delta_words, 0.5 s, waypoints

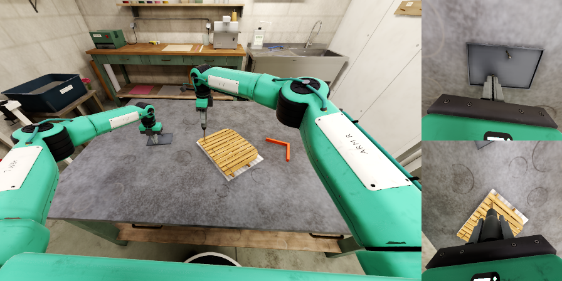R -34 408 585, 0 100 0, 12 0 99, 34. L -330 585 604, 0 100 -5, 100 0 0, 2. Base. Camera 601, 0 69 72, 100 0 0

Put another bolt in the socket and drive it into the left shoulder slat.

R down 6 away 1 tipaway 0 close 10 L right 42 up 23 near 18 tipaway 1 cw 15 tipright 13 close 1 B500500500
